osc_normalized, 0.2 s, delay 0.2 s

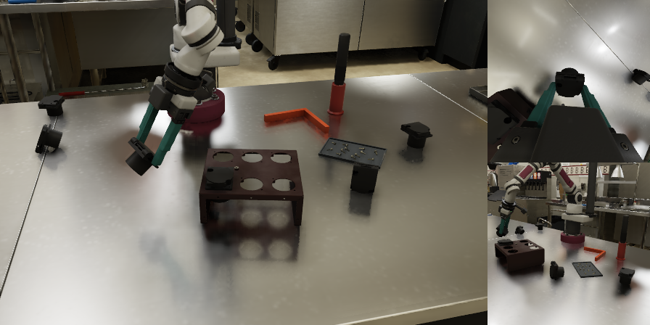R 436 -143 119, -4 -46 -89, -82 -49 29, 49. Camera 1201 -133 531, -84 19 -51, 22 98 1

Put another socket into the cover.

[-0.024, 0.217, 0.063, 0.207, 0.186, 0.213, 0.01]
